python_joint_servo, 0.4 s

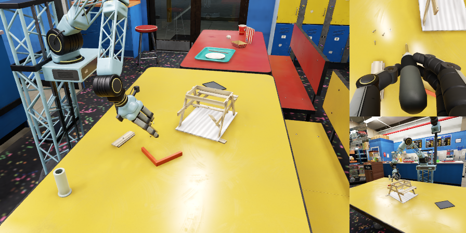R joints 20 47 -36 114 68 65 -76, 530 -318 108, 29 47 -84, 89 -45 5, 22, tips 0 -22 175, 30 18 176, 0 23 178, -30 95 176. Torso joints 509. Base. Camera 826 -1326 729, -12 86 -49, 99 14 -1
arm.servo_j([0.354, 0.829, -0.633, 1.991, 1.182, 1.139, -1.333])
arm.gripper.move(0.022)
arm.move_thumb(0.000, -0.022, 0.175)
arm.move_index(0.030, 0.018, 0.176)
arm.move_middle(0.000, 0.023, 0.178)
arm.move_ring(-0.030, 0.095, 0.176)
torso.move(0.509)
base.move(0.000, 0.000, 0.000)

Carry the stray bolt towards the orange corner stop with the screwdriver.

arm.servo_j([0.351, 0.829, -0.635, 1.989, 1.179, 1.134, -1.330])
arm.gripper.move(0.007)
arm.move_thumb(0.000, 0.002, 0.164)
arm.move_index(0.030, 0.000, 0.170)
arm.move_middle(0.000, 0.005, 0.171)
